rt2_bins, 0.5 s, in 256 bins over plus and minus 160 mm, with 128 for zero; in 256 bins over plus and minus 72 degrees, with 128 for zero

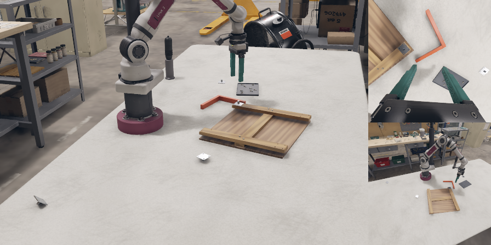R 298 311 872, 0 -1 -100, -58 81 -1, 68. Camera 624 -1317 1419, -30 86 -41, 95 31 -4

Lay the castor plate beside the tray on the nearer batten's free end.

0 95 206 124 127 128 154 14
